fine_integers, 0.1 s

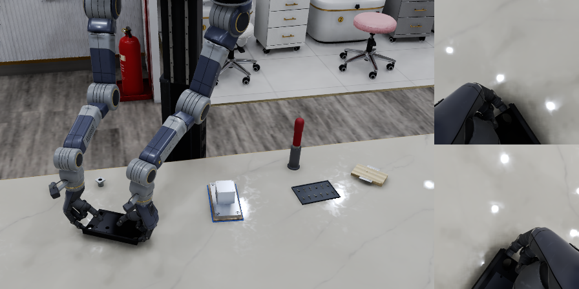R 506 -135 44, 2 64 -77, -2 -77 -64, 46, tips 15 4 124, 16 86 126, 6 44 74, -10 40 66, -22 39 60. L 510 4 43, -1 -64 -77, -1 -77 64, 46, tips 15 -3 124, 15 -86 126, 6 -44 74, -10 -40 66, -21 -39 59. Base. Camera 1545 485 1149, -81 -17 -57, -22 98 2
50563,-13515,4418,-24452,351,-98,4591,1461,382,12422,1579,8574,12558,642,4371,7446,-962,3995,6558,-2150,3920,5952,50980,385,4294,24510,-138,-131,4643,1506,-343,12407,1497,-8611,12551,615,-4362,7435,-951,-3990,6558,-2135,-3913,5938,0,0,0

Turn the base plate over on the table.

50793,-13127,4562,-24207,274,-129,2942,1456,394,12424,1779,5974,12258,642,4378,7376,-966,4006,6521,-2118,3932,5926,51152,36,4443,24243,-222,-83,3014,1501,-353,12408,1722,-6123,12325,616,-4360,7469,-955,-3998,6523,-2102,-3910,5889,5,-7,-2
